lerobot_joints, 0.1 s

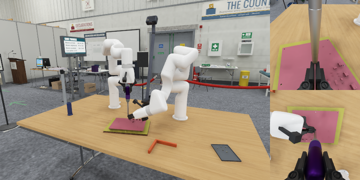R joints 46 1 0 105 0 73 28, 398 19 291, 0 0 -100, 31 -95 0, 31. L joints -22 16 40 145 91 51 -155, 398 43 89, 0 -90 -43, -100 0 0, 2. Camera 1371 569 547, -87 -44 -23, -45 89 -1
{"right_j1.pos": 45.5, "right_j2.pos": 1.1, "right_j3.pos": 0.4, "right_j4.pos": 105.2, "right_j5.pos": 0.0, "right_j6.pos": 73.5, "right_j7.pos": 28.2, "right_grip.pos": 35, "left_j1.pos": -21.8, "left_j2.pos": 16.0, "left_j3.pos": 39.8, "left_j4.pos": 144.6, "left_j5.pos": 91.1, "left_j6.pos": 50.6, "left_j7.pos": -155.1, "left_grip.pos": 2}

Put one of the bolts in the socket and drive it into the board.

{"right_j1.pos": 45.3, "right_j2.pos": 1.1, "right_j3.pos": 0.7, "right_j4.pos": 105.2, "right_j5.pos": 0.0, "right_j6.pos": 73.5, "right_j7.pos": 18.7, "right_grip.pos": 0, "left_j1.pos": -21.8, "left_j2.pos": 16.0, "left_j3.pos": 39.8, "left_j4.pos": 144.7, "left_j5.pos": 91.1, "left_j6.pos": 50.7, "left_j7.pos": -155.1, "left_grip.pos": 0}
